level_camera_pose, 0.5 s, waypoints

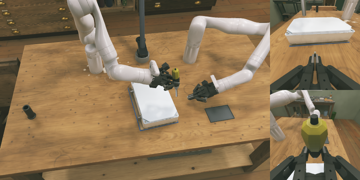R 193 862 729, 88 42 20, 23 -1 -97, 32. L 333 1072 781, -89 45 -12, -14 -1 99, 2. Camera 1131, 0 79 61, 100 0 0
R548716432588542520523499403032 L583768445411545488486499599002

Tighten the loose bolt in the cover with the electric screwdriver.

R563727443591535521523498403000 L583768445411545488486499599000
